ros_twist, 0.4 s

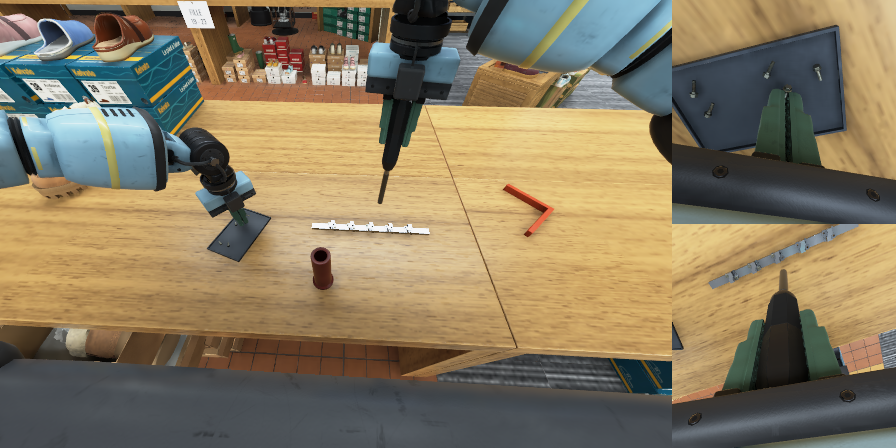R 560 -79 1042, -2 0 -100, -17 -99 0, 27. L 563 269 789, 0 -2 -100, 70 -72 1, 2. Base. Camera 203 4 1262, 60 3 -80, 5 -100 0

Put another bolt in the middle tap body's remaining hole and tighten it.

right_twist: {linear: {x: 0.000, y: 0.000, z: 0.000}, angular: {x: 0.00, y: 0.00, z: 0.00}}
right_gripper: {position: 0.000}
left_twist: {linear: {x: -0.003, y: -0.051, z: 0.107}, angular: {x: -0.54, y: -0.14, z: -0.89}}
left_gripper: {position: 0.000}
cmd_vel: {linear: {x: 0.000, y: 0.000}, angular: {z: 0.000}}
